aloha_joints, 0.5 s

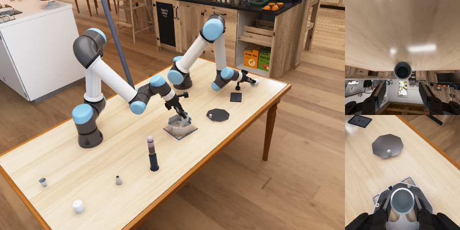R joints 32 13 126 166 81 -18, 429 21 112, 29 38 -88, 79 -61 0, 43. L joints -28 38 136 222 132 -148, 488 684 63, 17 85 -50, -98 19 -1, 66. Camera 1403 -985 1093, -59 56 -58, 72 69 -8
[-0.495, 0.656, 2.380, 3.866, 2.304, -2.592, 0.77, 0.567, 0.230, 2.203, 2.898, 1.406, -0.312, 0.50]

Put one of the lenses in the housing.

[-0.496, 0.656, 2.380, 3.866, 2.303, -2.592, 0.77, 0.567, 0.325, 2.222, 2.987, 1.408, -0.317, 0.35]
